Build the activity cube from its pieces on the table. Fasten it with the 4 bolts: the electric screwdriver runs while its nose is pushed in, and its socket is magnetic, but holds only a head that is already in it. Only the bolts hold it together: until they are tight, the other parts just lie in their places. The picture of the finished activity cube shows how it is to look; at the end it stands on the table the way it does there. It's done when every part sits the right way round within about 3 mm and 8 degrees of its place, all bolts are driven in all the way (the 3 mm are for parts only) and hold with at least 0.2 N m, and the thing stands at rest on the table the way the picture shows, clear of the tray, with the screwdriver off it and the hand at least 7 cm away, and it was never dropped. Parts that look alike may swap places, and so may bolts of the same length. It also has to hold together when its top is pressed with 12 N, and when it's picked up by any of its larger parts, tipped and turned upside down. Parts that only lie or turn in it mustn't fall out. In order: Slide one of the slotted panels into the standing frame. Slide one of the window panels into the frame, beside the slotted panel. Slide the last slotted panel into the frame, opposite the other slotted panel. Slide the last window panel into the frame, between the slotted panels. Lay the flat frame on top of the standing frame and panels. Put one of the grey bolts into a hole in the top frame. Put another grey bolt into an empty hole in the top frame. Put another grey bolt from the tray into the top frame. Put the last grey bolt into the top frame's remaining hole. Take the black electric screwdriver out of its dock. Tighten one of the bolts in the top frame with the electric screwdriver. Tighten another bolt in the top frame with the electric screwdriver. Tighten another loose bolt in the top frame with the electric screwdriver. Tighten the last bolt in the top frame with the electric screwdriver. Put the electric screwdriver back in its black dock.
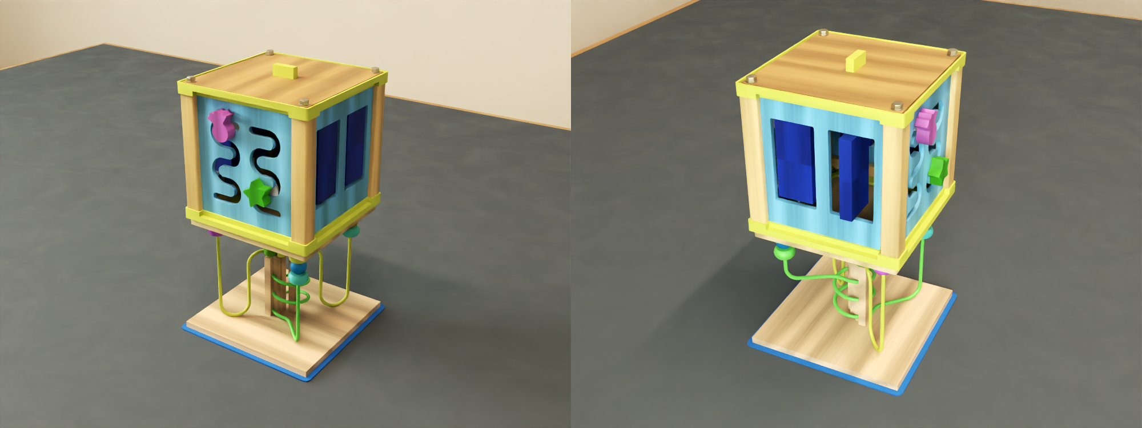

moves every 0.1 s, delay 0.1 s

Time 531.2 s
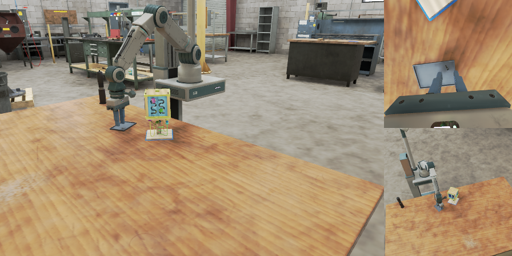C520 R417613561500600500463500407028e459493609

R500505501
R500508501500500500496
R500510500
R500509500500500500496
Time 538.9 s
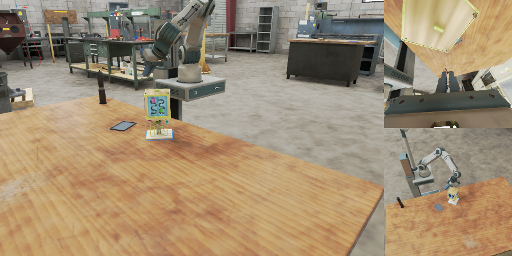C520 R453554559447573543425484436006e515481610

R545509496504507516500
R537514496504506514500
R526516497503504511500
R516515498501503506500
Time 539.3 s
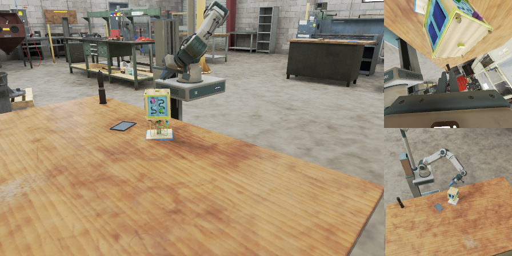C520 R470558558437558552425471441006e530492607

R509513499500502503500
R503509500
R501506500
hold
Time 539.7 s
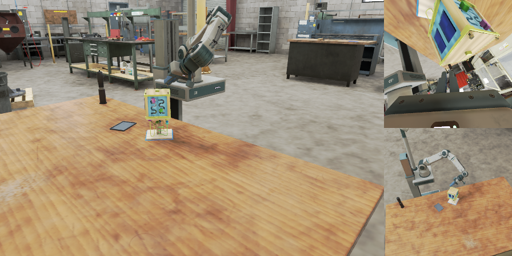C520 R473563557436555553425467443006e534498605

hold
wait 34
R500501500
R499503500500500501500
R499505500
